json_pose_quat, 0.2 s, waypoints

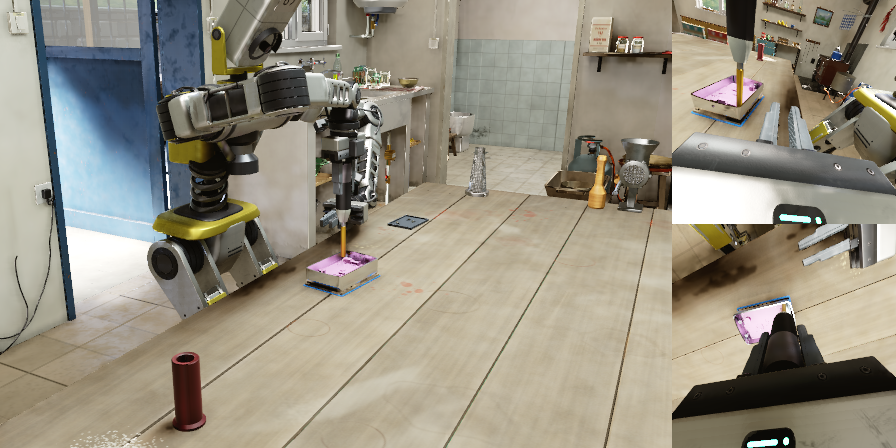R 312 14 202, 0 1 -100, 15 99 1, 36. L 232 91 86, 0 -100 -6, -100 0 -1, 14. Base. Camera 967 -1302 553, -44 85 -29, 89 46 1
{"right": {"position": [0.312, 0.014, 0.202], "rotation": [0.002, 0.075, 0.997, 0.004], "gripper": 0.036}, "left": {"position": [0.232, 0.091, 0.086], "rotation": [0.483, 0.513, -0.517, 0.487], "gripper": 0.014}, "base": [0.000, 0.000, 0.000]}

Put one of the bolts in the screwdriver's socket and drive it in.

{"right": {"position": [0.312, 0.014, 0.200], "rotation": [-0.001, 0.075, 0.997, 0.004], "gripper": 0.026}, "left": {"rotation": [0.483, 0.512, -0.517, 0.487]}}
